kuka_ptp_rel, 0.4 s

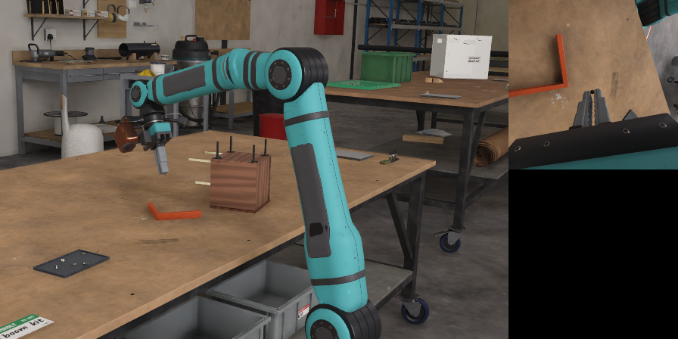R joints 11 12 93 7 102 -75, 668 -88 152, -42 21 -88, -79 39 47, 6. Base. Camera -501 1337 555, 51 -83 -21, -85 -53 3

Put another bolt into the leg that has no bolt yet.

PTP_REL {A1 5.21, A2 1.85, A3 -5.04, A4 -7.33, A5 1.13, A6 9.02}
GRIP(0.0)
